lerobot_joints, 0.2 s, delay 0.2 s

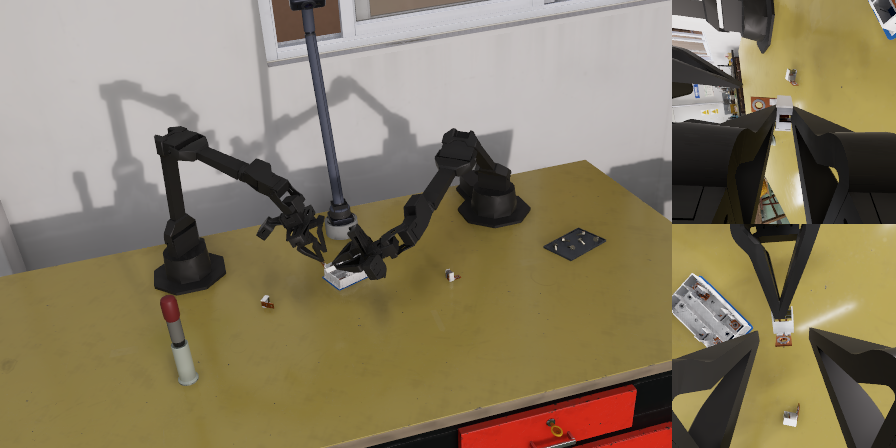R joints 45 6 98 12 55 151, 358 -127 161, 14 37 -92, 93 -37 -1, 42. L joints 46 46 60 70 62 -5, 371 -92 126, -34 -84 -42, 14 40 -91, 11. Camera 1875 -343 1095, -86 15 -49, 23 97 -10
{"right_j1.pos": 44.7, "right_j2.pos": 5.7, "right_j3.pos": 98.4, "right_j4.pos": 12.0, "right_j5.pos": 55.0, "right_j6.pos": 151.1, "right_grip.pos": 63, "left_j1.pos": 45.8, "left_j2.pos": 45.7, "left_j3.pos": 60.2, "left_j4.pos": 69.6, "left_j5.pos": 62.1, "left_j6.pos": -4.5, "left_grip.pos": 17}

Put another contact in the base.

{"right_j1.pos": 42.3, "right_j2.pos": 0.9, "right_j3.pos": 93.5, "right_j4.pos": 7.5, "right_j5.pos": 71.2, "right_j6.pos": 156.7, "right_grip.pos": 70, "left_j1.pos": 47.0, "left_j2.pos": 44.8, "left_j3.pos": 60.4, "left_j4.pos": 65.7, "left_j5.pos": 63.5, "left_j6.pos": -9.1, "left_grip.pos": 2}
